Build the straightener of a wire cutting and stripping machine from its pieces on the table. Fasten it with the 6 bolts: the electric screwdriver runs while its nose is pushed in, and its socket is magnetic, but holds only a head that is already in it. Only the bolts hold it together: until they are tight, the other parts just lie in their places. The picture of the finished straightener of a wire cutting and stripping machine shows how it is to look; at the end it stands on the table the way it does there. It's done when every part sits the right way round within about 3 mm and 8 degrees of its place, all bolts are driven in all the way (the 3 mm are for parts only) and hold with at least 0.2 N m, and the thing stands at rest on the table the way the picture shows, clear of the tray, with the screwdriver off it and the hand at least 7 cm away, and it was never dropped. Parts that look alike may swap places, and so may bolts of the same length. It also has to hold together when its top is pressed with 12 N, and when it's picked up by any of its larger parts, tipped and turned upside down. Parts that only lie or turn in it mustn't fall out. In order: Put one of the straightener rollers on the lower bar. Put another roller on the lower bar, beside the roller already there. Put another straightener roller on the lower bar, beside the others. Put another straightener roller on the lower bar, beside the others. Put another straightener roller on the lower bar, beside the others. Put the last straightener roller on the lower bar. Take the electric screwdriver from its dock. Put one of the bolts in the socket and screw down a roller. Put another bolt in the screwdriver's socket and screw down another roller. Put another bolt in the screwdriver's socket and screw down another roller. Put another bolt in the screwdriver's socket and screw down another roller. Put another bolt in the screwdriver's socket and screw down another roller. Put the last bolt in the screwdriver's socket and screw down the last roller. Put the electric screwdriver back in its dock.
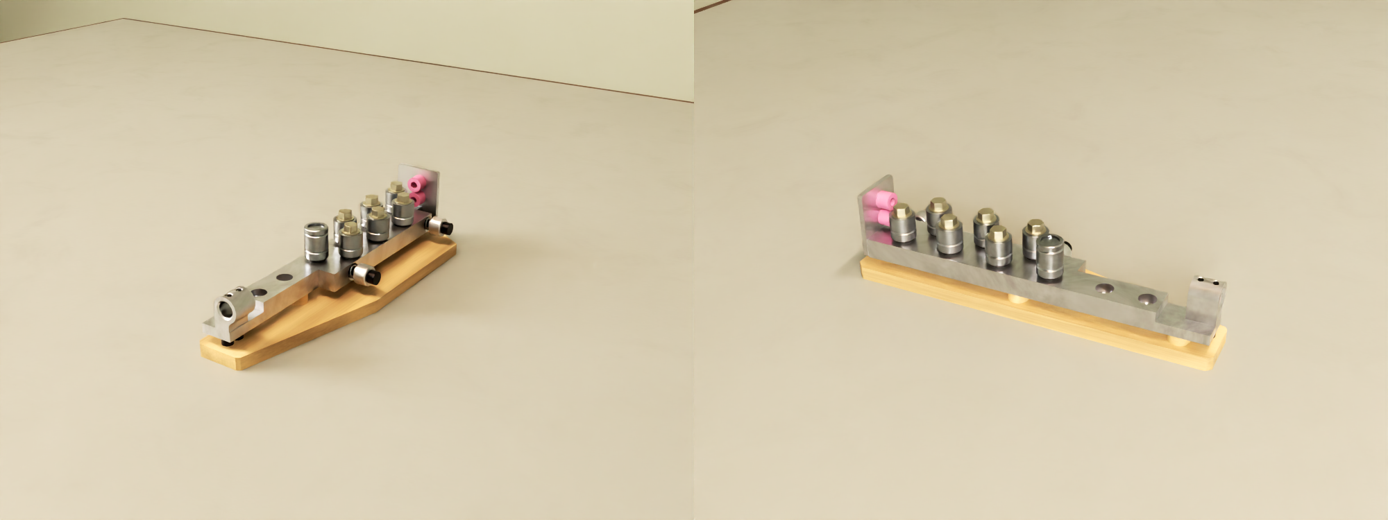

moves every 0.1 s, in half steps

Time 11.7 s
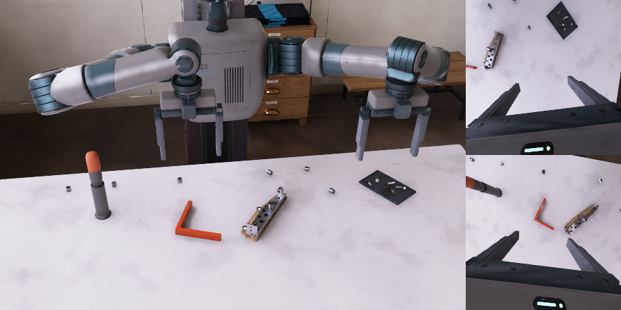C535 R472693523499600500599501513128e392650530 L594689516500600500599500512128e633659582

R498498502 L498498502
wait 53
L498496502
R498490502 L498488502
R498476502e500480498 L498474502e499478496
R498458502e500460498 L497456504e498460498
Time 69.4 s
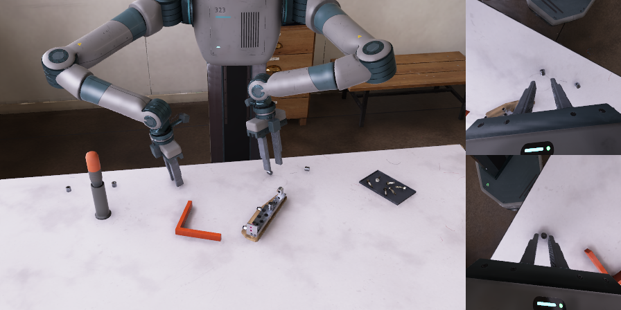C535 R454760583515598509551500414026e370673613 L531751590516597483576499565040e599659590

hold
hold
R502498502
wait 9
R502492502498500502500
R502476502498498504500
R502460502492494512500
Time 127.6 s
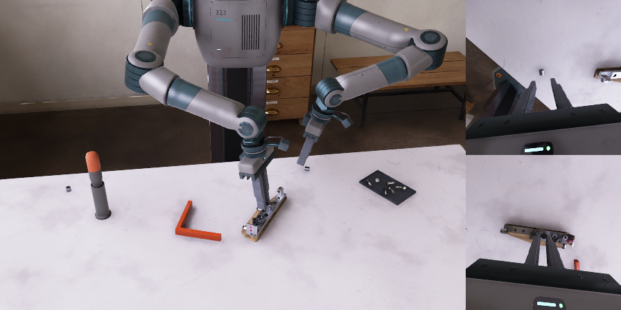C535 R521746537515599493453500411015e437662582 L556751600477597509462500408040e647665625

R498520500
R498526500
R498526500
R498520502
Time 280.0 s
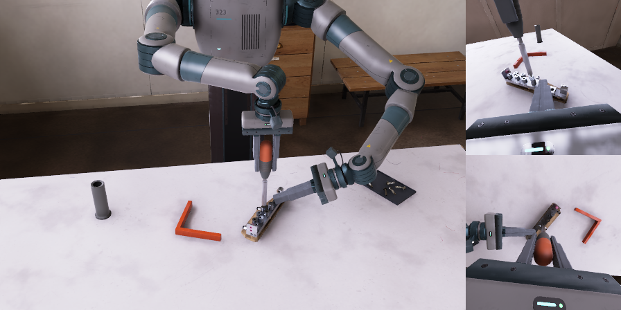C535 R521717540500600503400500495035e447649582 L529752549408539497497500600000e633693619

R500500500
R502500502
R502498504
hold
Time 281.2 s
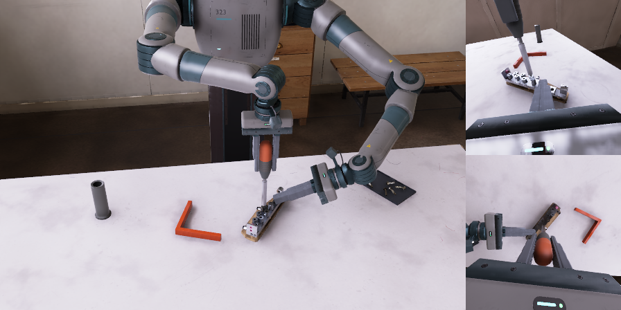C535 R521717540500600503400500495035e447649582 L529752549408539497497500600000e633693619

R502498498
R502498502
R500500504
hold
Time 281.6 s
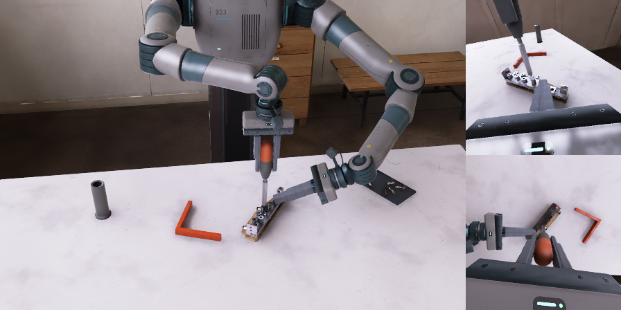C535 R522717540499600503400499496035e448649582 L529752549408539497497500600000e633693619

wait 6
R498500502
R498502502
R498504502
R498506502
hold
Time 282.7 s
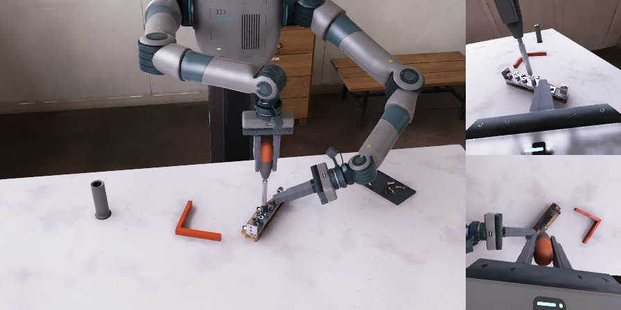C535 R522717540500600503400500496035e448649582 L529752549408539497497500600000e633693619

R498506502
R498506502
hold
R498506502
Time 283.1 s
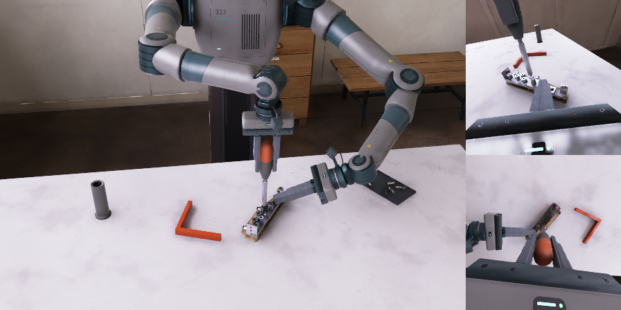C535 R522718540500600503400500496035e448649582 L529752549408539497497501600000e633693619

R498508502
hold
hold
hold
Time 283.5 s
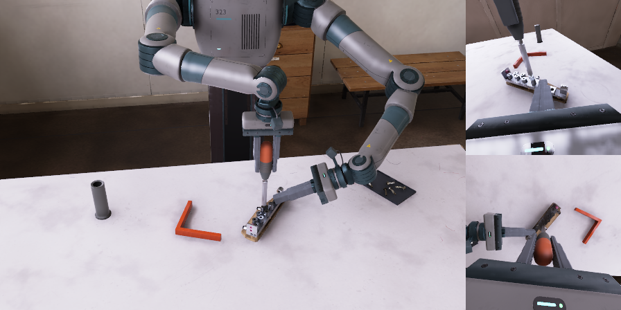C535 R522718540500600503400500496035e448649582 L529752549408539497497501600000e633693619

hold
R498506502
hold
R498508502
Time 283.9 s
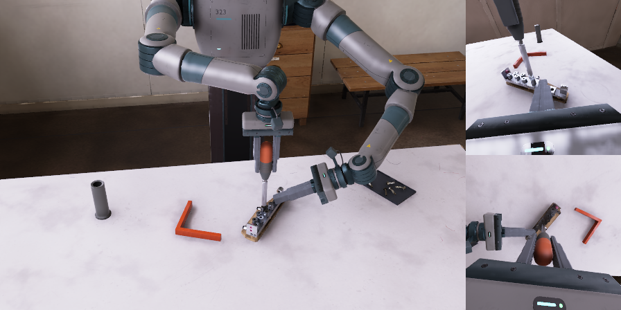C535 R522718540499600503400500495035e448649582 L529752549408539497497500600000e633693619

hold
hold
hold
hold
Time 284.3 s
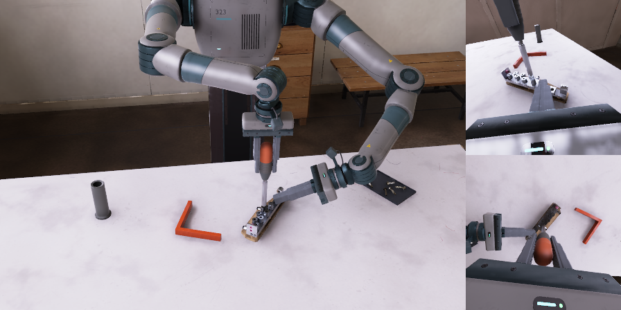C535 R522718540499600503400500495035e448649582 L529752549408539497497500600000e633693619

hold
hold
hold
hold
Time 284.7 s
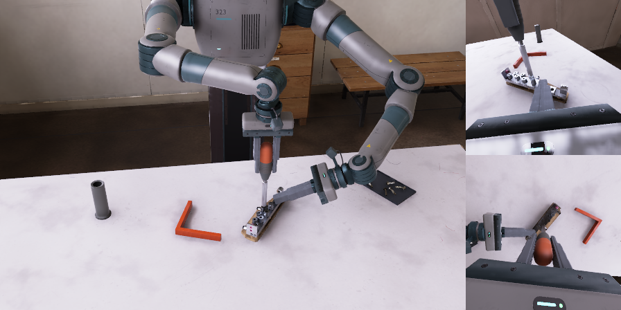C535 R522718540499600503400500495035e448649582 L529752549408539497497500600000e633693619

R498506502
hold
R498508502
hold
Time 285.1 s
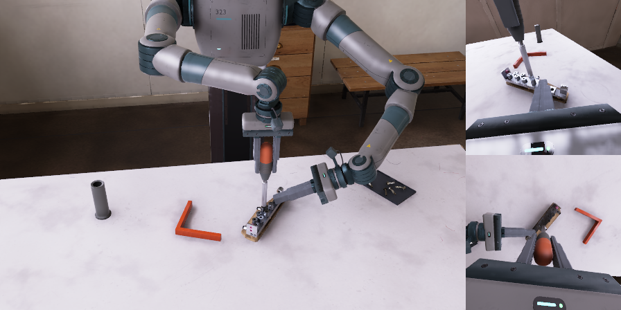C535 R522719540499600503400500495035e448649582 L529752549408539497497500600000e633693619

hold
hold
hold
hold
